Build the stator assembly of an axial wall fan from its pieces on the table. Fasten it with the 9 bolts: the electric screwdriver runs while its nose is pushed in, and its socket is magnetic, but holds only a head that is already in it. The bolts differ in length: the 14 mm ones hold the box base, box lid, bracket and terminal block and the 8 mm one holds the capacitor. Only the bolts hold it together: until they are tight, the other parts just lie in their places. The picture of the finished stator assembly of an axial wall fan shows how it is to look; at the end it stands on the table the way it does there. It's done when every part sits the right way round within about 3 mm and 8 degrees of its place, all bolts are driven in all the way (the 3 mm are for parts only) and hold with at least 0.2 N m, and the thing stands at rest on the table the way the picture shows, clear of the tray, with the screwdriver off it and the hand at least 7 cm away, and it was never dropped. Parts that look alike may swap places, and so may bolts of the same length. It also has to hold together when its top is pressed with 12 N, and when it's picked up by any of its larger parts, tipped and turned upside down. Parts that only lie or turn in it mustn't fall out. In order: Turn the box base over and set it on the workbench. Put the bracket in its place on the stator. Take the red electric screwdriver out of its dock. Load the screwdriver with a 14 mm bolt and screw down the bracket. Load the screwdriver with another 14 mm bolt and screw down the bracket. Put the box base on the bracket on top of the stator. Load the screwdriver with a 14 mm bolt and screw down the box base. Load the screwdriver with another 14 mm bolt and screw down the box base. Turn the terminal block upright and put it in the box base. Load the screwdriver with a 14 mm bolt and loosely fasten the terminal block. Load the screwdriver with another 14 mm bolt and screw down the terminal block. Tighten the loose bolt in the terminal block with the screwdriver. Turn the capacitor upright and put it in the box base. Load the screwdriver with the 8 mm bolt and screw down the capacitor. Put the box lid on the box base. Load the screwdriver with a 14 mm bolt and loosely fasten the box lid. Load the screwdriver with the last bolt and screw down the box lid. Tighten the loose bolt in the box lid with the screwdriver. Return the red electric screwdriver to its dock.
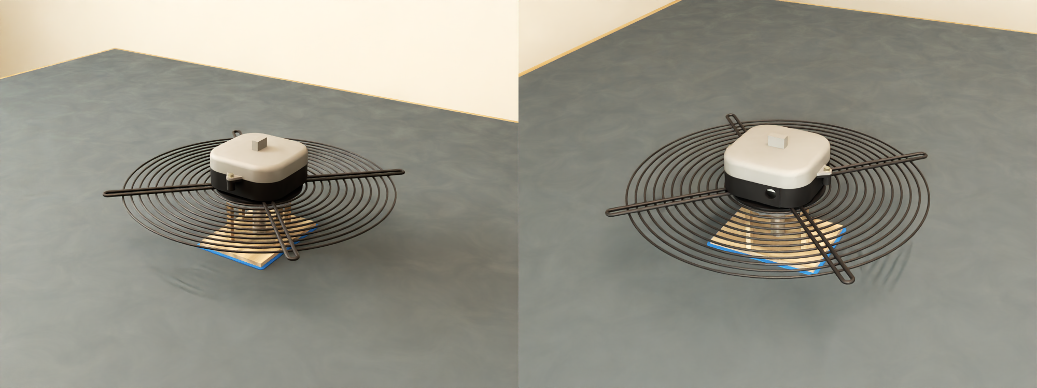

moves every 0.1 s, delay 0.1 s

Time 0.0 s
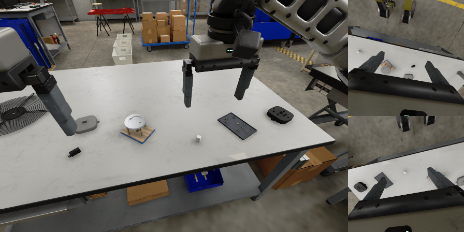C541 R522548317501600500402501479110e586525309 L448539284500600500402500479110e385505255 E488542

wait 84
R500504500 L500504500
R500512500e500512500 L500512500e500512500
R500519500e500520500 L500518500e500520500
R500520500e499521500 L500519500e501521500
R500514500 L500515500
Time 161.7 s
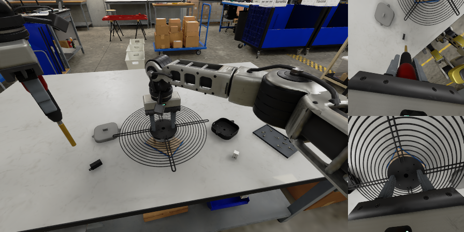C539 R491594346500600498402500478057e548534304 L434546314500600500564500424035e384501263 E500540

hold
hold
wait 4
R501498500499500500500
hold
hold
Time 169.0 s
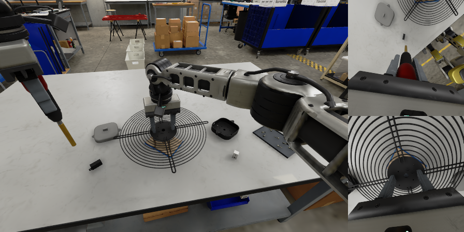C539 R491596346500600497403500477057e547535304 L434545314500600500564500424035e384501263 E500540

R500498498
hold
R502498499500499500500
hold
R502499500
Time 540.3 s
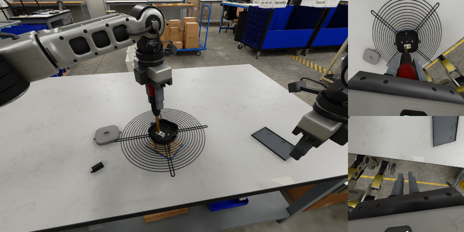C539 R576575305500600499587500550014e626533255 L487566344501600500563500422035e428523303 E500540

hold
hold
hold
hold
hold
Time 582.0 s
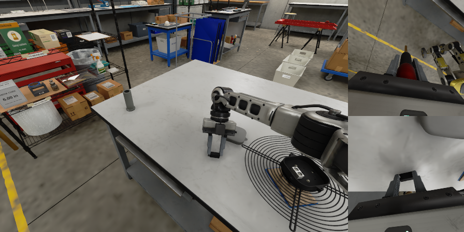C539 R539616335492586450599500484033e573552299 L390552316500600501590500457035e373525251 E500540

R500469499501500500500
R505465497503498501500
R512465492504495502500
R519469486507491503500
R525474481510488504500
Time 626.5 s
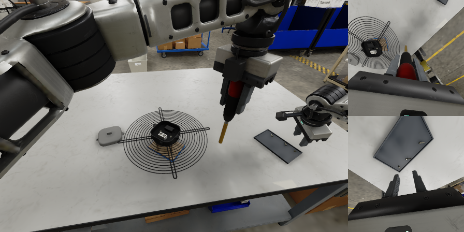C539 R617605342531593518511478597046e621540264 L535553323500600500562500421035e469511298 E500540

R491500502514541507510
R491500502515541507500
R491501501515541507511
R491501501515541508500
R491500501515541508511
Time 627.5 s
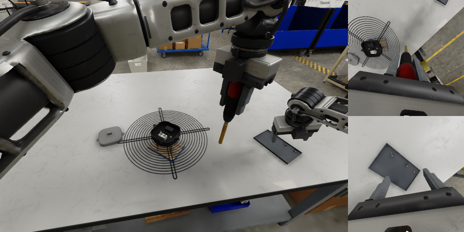C539 R607606343535591520592470474099e618545267 L535553323500600500562500422035e468512299 E500540

R491499501516539508508
R491499501515537507500
R492500501513532506503
R495500502509523505500
R497500501506515503500
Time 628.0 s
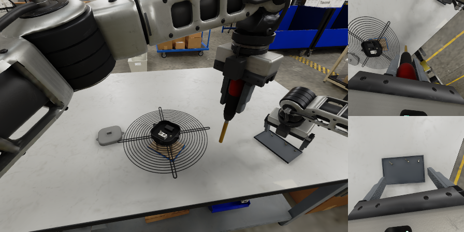C539 R603605344537590521557495418110e617547269 L535552323500600500562500421035e469511298 E500540

hold
R499500501501502501500
hold
hold
hold
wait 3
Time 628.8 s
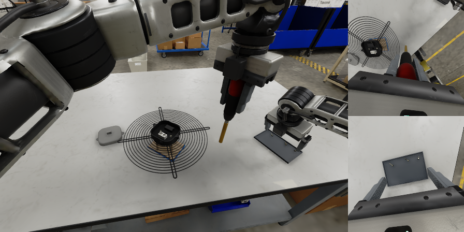C539 R602605344537591521549500413110e616548270 L535552323500600500562500421035e469511298 E500540

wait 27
R500500499500499500497
R501500499498496499500
R502500499496491498491
R504500500492482496500
R507501499488472494488
R509501499486464493500
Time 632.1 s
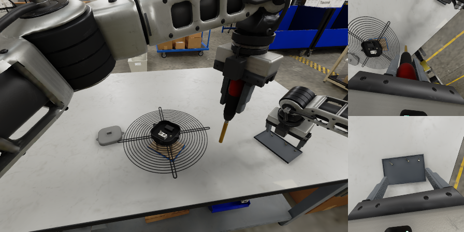C539 R603605344537591520561493421098e617547269 L535552323500600500562500421035e469511298 E500540

R510501499484460492489
R509501499483458492500
R509501499483457492489
R509501498484457492500
R509502498484457492488
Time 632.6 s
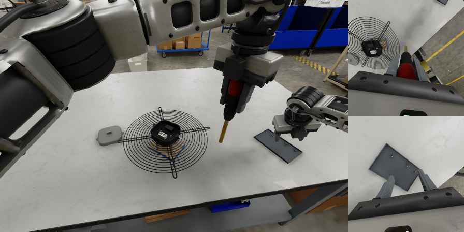C539 R608605344535592519594467489064e618544268 L535552323500600500562500421035e469511298 E500540

R509502498484457492500e503492498
R510501498484457492489
R509500498484457492500
R508502498484457492489
R509501499485457493500
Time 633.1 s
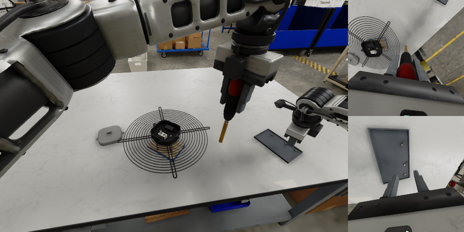C539 R613606342533593518564464568041e620541266 L535552323500600500562500421035e469511298 E500540

R510501499485456493488
R510501498485456492500
R509502498485456492492
R509503498485458493500
R510505498487462494500
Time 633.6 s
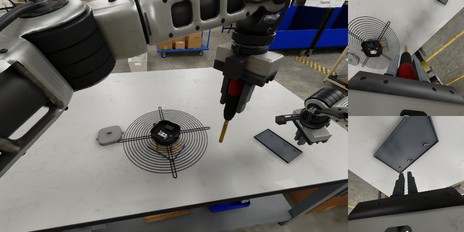C539 R618607342531593518488486598010e621539264 L535552323500600500562500421035e469511298 E500540

R508511499491473496500
R504518499496487498500
R500516500499496499500
hold
R499501500
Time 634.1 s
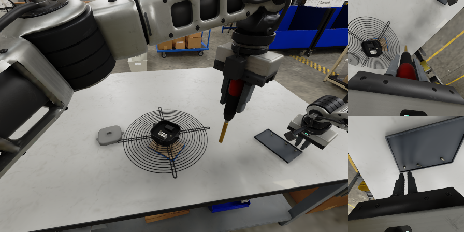C539 R621613341530594517449501586010e621540265 L535552323500600500562500421035e469511298 E500540

hold
hold
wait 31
R500500500501504501500
R500500500502510503500
R499500500504520506500
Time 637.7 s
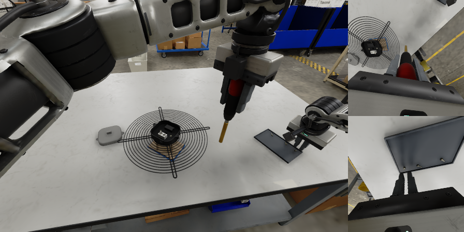C539 R621614341530594517451500587010e621541265 L535552323500600500562500421035e469511298 E500540

R498500499507530508500e499498501
R498501498509537509500
R497501498509542510500
R497501498508544511500
R497500499508544511500
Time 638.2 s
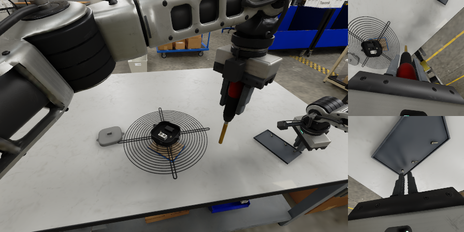C539 R620615340525596513508484598010e620542265 L535553323500600500562500421035e468512299 E500540

R497501498507544510500
R497501498506545509500
R497500499505545509500
R497500498505545508503
R497500498504545508503
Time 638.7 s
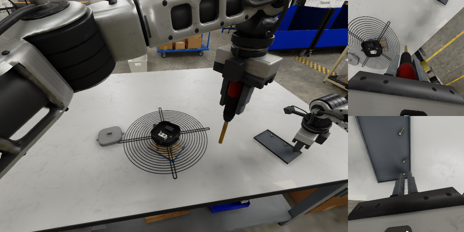C539 R618615340516598508580482557010e620544266 L535553323500600500562500421035e468512298 E500540

R497500498503545508496
R497501499502545507500e499499503
R497501498502546506500
R497500498501546506500
R497500498500545506500
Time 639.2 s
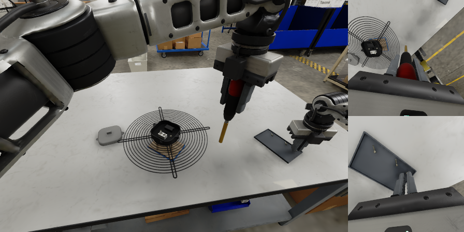C539 R617615339508600504597493475007e619543267 L535552323500600500562500421035e469511298 E500540

R497500499500543505500
R497500499499540504500
R498500499499530503500
R499500500499519502500
R499500500500509501500
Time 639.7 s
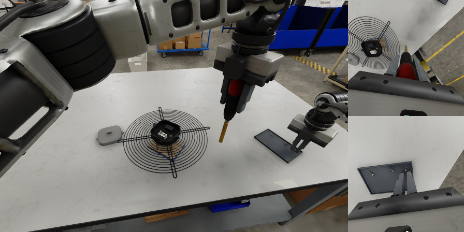C539 R615615338501600500555499416007e618544267 L535552323500600500562500421035e469511298 E500540

R499500500500503500500
hold
hold
hold
hold
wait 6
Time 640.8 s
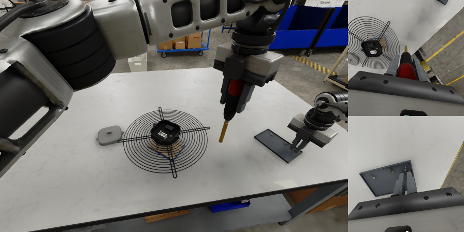C539 R615615338501600499548499412007e618545268 L535552323500600500562500421035e469511298 E500540

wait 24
R501500500500496500500
R501500500500490499500
R501500501501479498500
R502499501501468497500
R503499501501461496500
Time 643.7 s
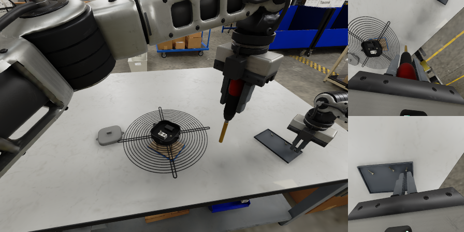C539 R616615338503600500567499425007e618545268 L535552323500600500562500421035e469511298 E500540

R503499502501457495500
R503499502500455494500
R503499501499454493500
R503499501498454493500
R503500502497455493500
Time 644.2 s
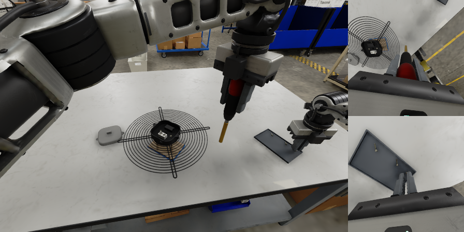C539 R617614339511599505599490498007e619544266 L535552323500600500562500421035e469511298 E500540

R503500502497455493500e501495500
R502500501496455492500
R503500501495455491500
R502501502494455491500
R503500502494455491500
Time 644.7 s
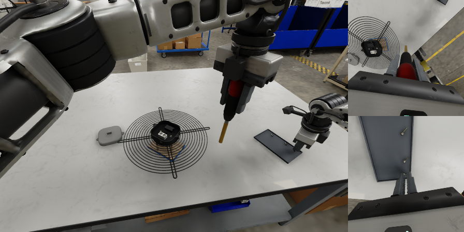C539 R619615340519598510565480573007e620542266 L535553323500600500562500421035e469511298 E500540

R503499501493456491500
R504498501492456490500
R504499501492456489500
R503499501492459490500
R503499501492463490500
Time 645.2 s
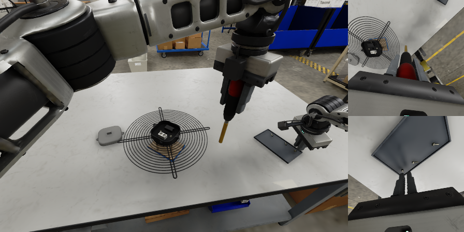C539 R621614341526595515486489598007e620542265 L535553323500600500562500421035e469511298 E500540

R502499501493472492500
R501500500495482495500
R500500500497491498500
R501500500499497499500
hold
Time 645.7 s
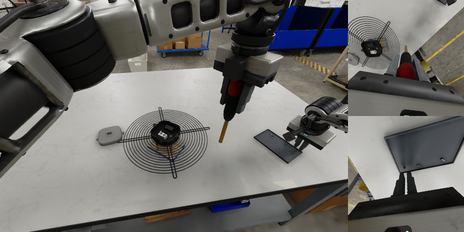C539 R621614341530594516450501587007e621541265 L535553323500600500562500421035e469511298 E500540

hold
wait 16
R499504499
R498509499
R498511499
R498509499
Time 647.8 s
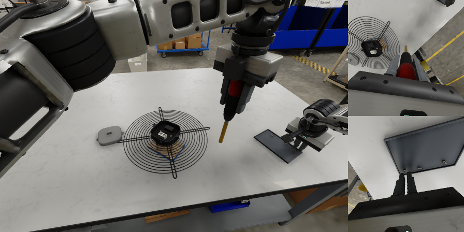C539 R621617341530594516450501587007e620542265 L535553323500600500562500421035e469511298 E500540

R499505500
R499502501
hold
hold
hold
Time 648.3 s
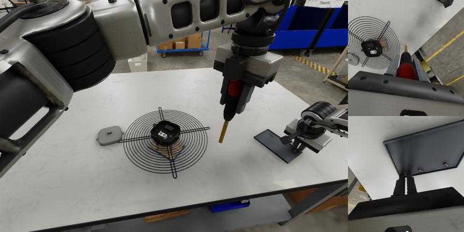C539 R621618341530594516450501587007e620542266 L535553323500600500562500421035e469511298 E500540

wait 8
R500500500
R500499500
R501499500
R502499501501500500500
R502501501
R501502501
hold
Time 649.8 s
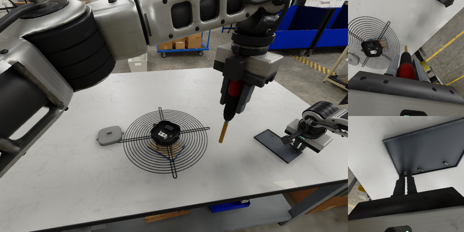C539 R621618341530594517450500587007e620542265 L535553323500600500562500421035e469511298 E500540

R499502500
hold
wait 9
R499502500500499501493
hold
R500502499499500500500
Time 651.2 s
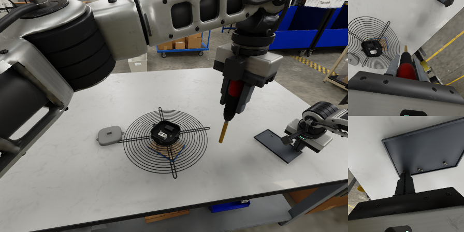C539 R621618342530594518450500586000e620542265 L535553323500600500562500421035e469511298 E500540

hold
hold
R500500500500500500500
hold
hold
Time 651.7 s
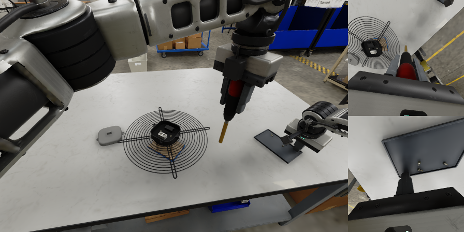C539 R621618341530594517450500586000e620542266 L535553323500600500562500421035e469511298 E500540

hold
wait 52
R498499501499501502514
R491493503497503507507
R482490506494505514500
R473495510490508520509
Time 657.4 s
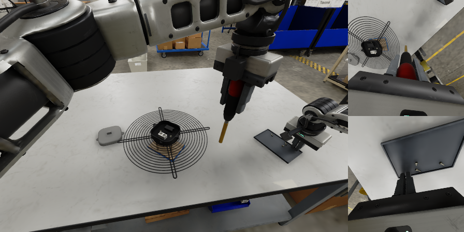C539 R618616342523596513452500588004e619542267 L535553323500600500562500421035e469511298 E500540

R469503511489510521500
R479508507493506514500
R493510502
R500507500
R501502500500500500487
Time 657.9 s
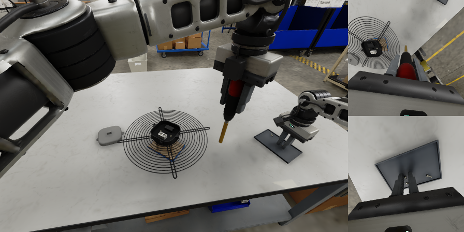C539 R608619346500600500462500592013e612545276 L535553323500600500562500421035e469511298 E500540

hold
hold
hold
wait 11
R499498500
R498495499
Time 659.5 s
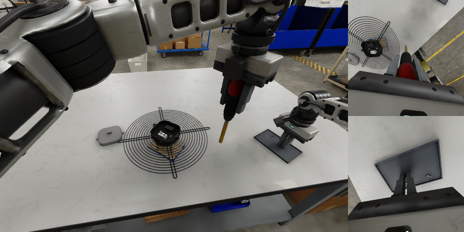C539 R609619346500600500462500592006e612545276 L535553323500600500562500421035e469511298 E500540

R495495497
R490497494
R489501494
R494505496
R499505499
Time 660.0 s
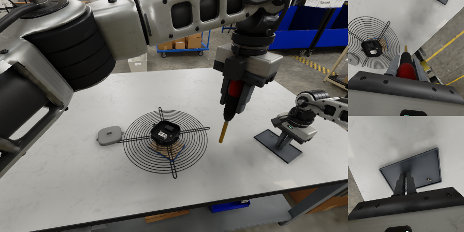C539 R605618344500600500462500592006e614545274 L535553323500600500562500421035e469511298 E500540

R500502500500500500515
R500500500500500500507
hold
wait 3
R500499500
R502499501
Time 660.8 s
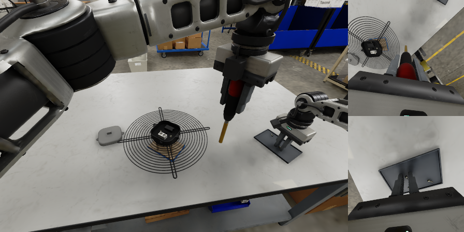C539 R605618344500600500462500592013e614545274 L535553323500600500562500421035e469511298 E500540

R506499502
R508499503
R508499504
R506501503
R502503501
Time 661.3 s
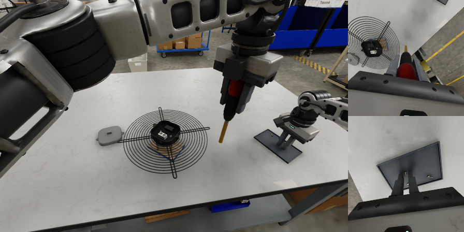C539 R608618345500600499462500592013e613545275 L535553323500600500562500421035e469511298 E500540

hold
hold
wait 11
R500500500
R500499499
hold
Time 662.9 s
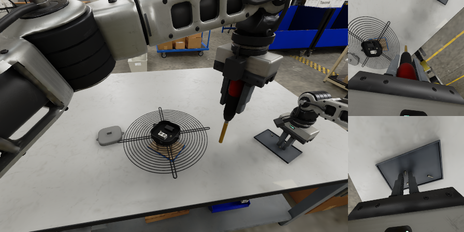C539 R609619345500600500462500592013e613545275 L535553323500600500562500421035e469511298 E500540

R501499500
R501500501
R500502501
hold
R500502500
hold
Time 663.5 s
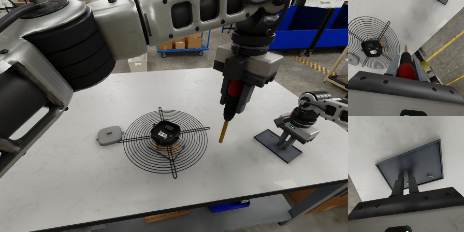C539 R609619345500600500462500592013e613545275 L535553323500600500562500421035e469511298 E500540

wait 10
R500502500500500500487
hold
hold
hold
hold
hold
hold
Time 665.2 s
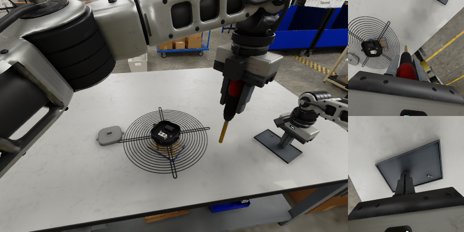C539 R609619345500600500462500592002e613545275 L535553323500600500562500421035e469511298 E500540

hold
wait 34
R500500499
R501491499
R499479498500501501500
R489471496500502506500
